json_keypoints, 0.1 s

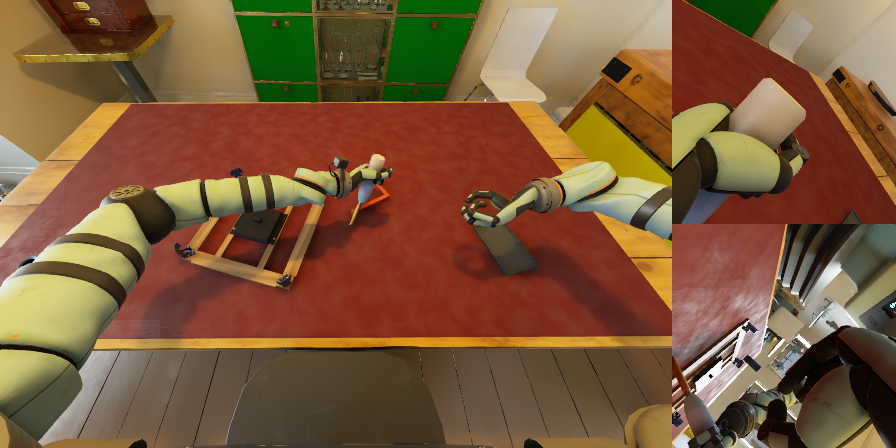R 465 -270 170, 56 80 -23, -83 54 -15, 1, tips 14 29 90, 15 50 92, 6 37 62. L 546 -138 151, -24 -96 -14, -95 20 24, 0, tips 30 -55 85, 16 -29 60, 4 -28 60. Base. Head 0 46. Camera 169 -2 541, 55 0 -84, 0 -100 0
{"right": {"points": [398.4, -366.0, 196.8, 474.2, -275.9, 171.3, 456.5, -264.4, 168.1], "thumb": [14.5, 29.2, 90.4], "index": [15.1, 49.6, 92.1], "middle": [5.6, 36.6, 62.4]}, "left": {"points": [574.9, -22.6, 166.7, 536.5, -135.9, 153.0, 555.4, -140.0, 148.1], "thumb": [30.5, -54.7, 85.5], "index": [16.5, -29.3, 60.3], "middle": [4.2, -28.4, 59.8]}, "base": [0.0, 0.0, 0.000], "head": [-0.002, 0.802]}

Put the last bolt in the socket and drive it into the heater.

{"right": {"points": [398.4, -365.9, 196.7, 474.3, -275.9, 171.3, 456.4, -264.2, 168.1], "thumb": [14.5, 28.9, 90.5], "index": [15.0, 48.9, 92.0], "middle": [5.6, 36.7, 62.0]}, "left": {"points": [572.2, -20.6, 167.2, 533.8, -133.9, 153.2, 552.7, -137.9, 148.3], "thumb": [29.0, -58.7, 83.3], "index": [17.6, -37.1, 45.4], "middle": [3.8, -37.7, 48.0]}, "base": [0.0, -0.1, 0.000], "head": [-0.004, 0.802]}
